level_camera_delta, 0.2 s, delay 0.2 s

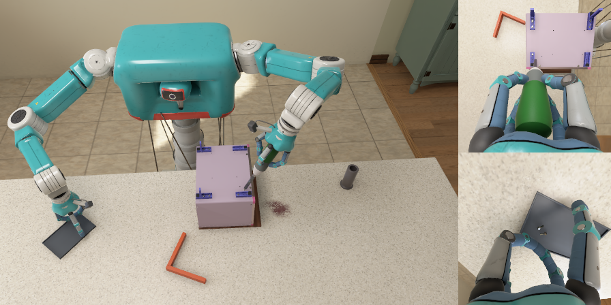R -534 1056 617, 0 100 0, -83 0 -55, 0, tips 0 -3 110, 76 0 122, 0 4 110, -76 0 122. L 98 762 629, -35 94 -2, -69 -25 68, 28, tips 0 23 122, 21 0 123, 0 -18 122, -21 0 122. Base. Camera 1088, -1 76 65, 100 1 0

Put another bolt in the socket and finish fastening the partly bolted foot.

R500500500t500515485i500500500m500477475r500500500 L500504491500500500485t500476487i461496470m501538467r538496472
